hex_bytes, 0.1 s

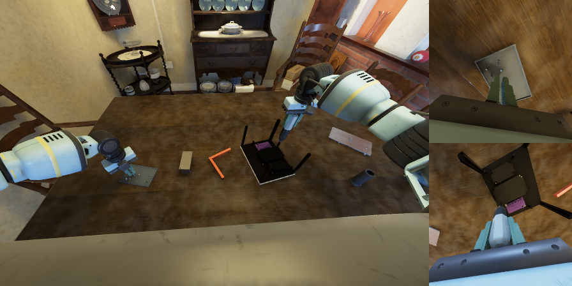R 328 424 467, 0 100 0, -100 0 -6, 33. L -383 588 322, 0 100 -1, 72 1 69, 7. Base. Camera 630, 0 77 64, 100 0 0

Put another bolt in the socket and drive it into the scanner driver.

804806800800800800CC2800800800800800800EC8800800800
